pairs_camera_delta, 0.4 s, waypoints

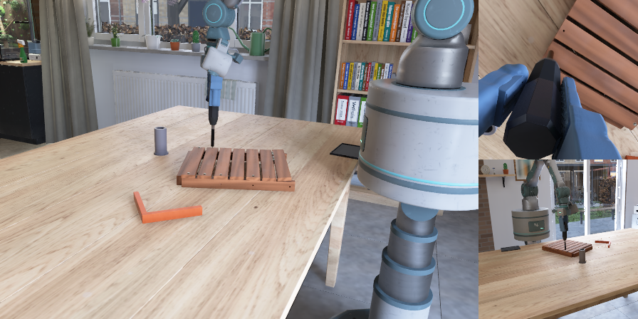R -75 -173 1202, -8 95 30, 23 31 -92, 29. Base. Camera 405, 3 -95 -32

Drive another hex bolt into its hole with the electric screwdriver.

position x=+0 y=+0 z=+0 rotation rx=+0.2 ry=+0.1 rz=+0.0 grip=-29 | base forward=+0 left=+0 turn_left=+0.0
